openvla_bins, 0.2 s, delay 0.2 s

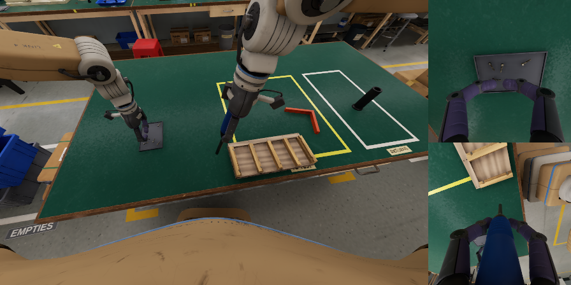R 34 -32 390, -20 56 81, -17 79 -59, 24, tips 0 -20 146, 0 21 146. L -277 -31 587, 1 54 84, -16 -83 54, 9, tips 0 13 130, 0 -13 131. Base. Head 0 57. Camera 518, 0 -54 -84

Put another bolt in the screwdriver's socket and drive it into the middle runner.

123 135 138 128 129 127 19 128 128 128 128 128 128 128 128 128 128 131 131 19 128 128 128 128 128 128 128 128 128 128 128
